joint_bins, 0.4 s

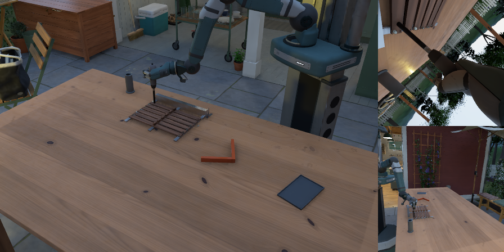R joints 34 66 96 -66 -91, 620 -419 169, 32 -94 -8, 94 33 -8, 0, tips 35 64 103, 20 37 68, 5 36 69. Torso joints 711. Base. Camera 1239 1015 880, -43 -71 -55, -85 52 -1

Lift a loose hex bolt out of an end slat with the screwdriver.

128 129 128 127 128 0 128 128 128 128 128 128 128 128 128 128 128 128 128
